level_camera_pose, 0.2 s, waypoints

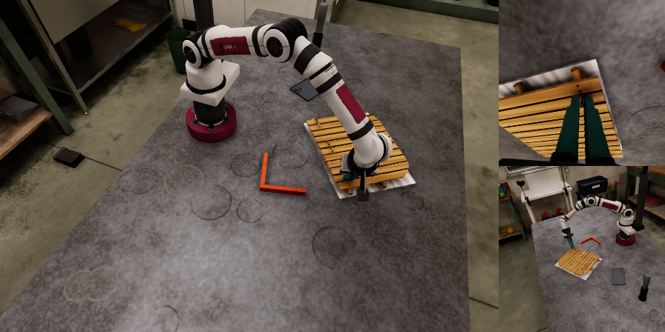R 280 693 493, 11 93 36, -98 4 20, 6. Camera 745, 0 79 61, 100 0 0
R570673373511593536402504520006

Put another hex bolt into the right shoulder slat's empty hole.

R570674373511593536402504520000
